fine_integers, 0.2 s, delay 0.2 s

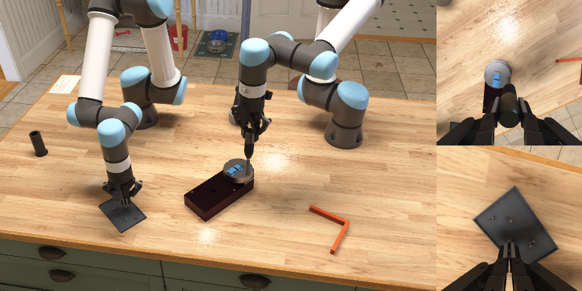R 554 -310 47, 0 0 -100, 22 -98 0, 2. L 411 72 252, 0 0 -100, 50 87 0, 30. Camera 1408 142 1025, -76 -13 -64, -16 99 -1
55402,-31029,4749,31199,3500,30,190,41059,7187,25216,-8065,-30339,33,3001

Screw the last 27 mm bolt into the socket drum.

55408,-31073,4713,31196,3497,-88,29,41110,7111,24724,-8066,-30332,25,0
